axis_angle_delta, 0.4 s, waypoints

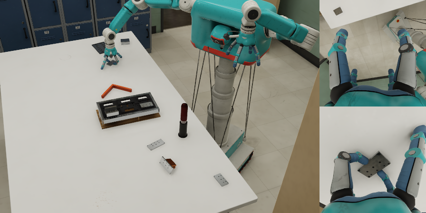R 304 -685 -2, 0 0 -100, 3 -100 0, 31, tips 0 -21 110, 94 0 111, 0 24 109, -94 0 111. L 452 286 455, 0 -1 -100, 1 -100 1, 126, tips 0 73 123, 73 0 123, 0 -73 123, -73 0 123. Base. Camera 1748 827 1233, -63 -48 -61, -61 79 1

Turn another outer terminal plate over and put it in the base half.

right position: 0.0 -0.1 -0.4; rotation: -0.66 0.74 0.12 0.1; gripper: 1.7; thumb: 0.0 1.7 -1.1; index: -0.5 0.0 0.4; middle: 0.0 -2.6 -1.9; ring: 0.4 0.0 0.3
left position: 0.0 -0.1 0.0
base: 0.0 0.0 0.0
